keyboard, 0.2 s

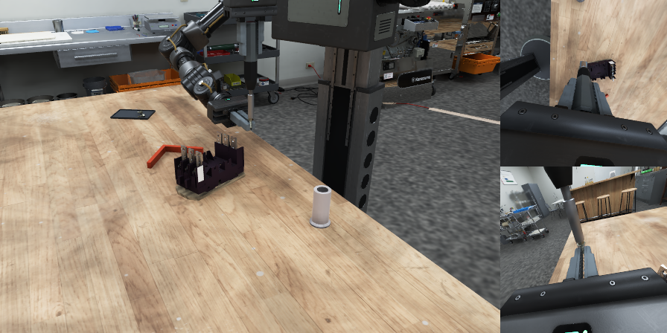R -6 370 984, 54 15 -83, -84 0 -54, 5. L 0 182 974, 0 100 0, -91 0 -42, 29. Base. Camera 540, 0 44 90, 100 1 0

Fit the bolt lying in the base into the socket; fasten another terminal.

R> x5 L> d1 f7 x29
